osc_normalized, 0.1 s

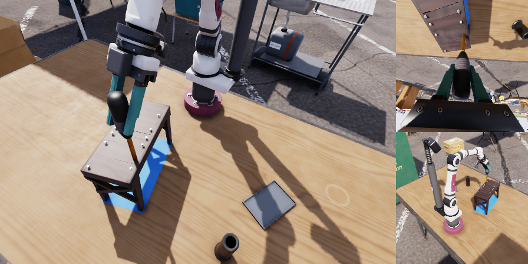R 479 49 327, 51 -2 -86, 4 100 0, 34. Camera 645 293 619, -59 -28 -76, -49 87 7

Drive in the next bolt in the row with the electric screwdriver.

[0.002, 0.006, 0.012, 0.000, 0.000, 0.000, 0.99]
